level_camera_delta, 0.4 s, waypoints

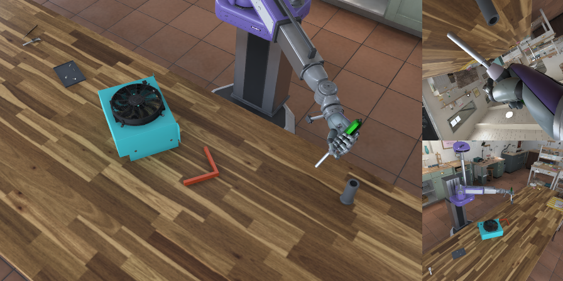R 382 1070 829, -39 -17 -90, 79 44 -42, 0, tips 35 64 103, 19 32 75, 5 29 74, -8 26 69, -19 29 64. Base. Camera 1344, 0 77 63, 100 0 0

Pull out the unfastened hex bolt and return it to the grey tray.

R423490552491474543500t499501500i500499498m500501499r499500500l501501490
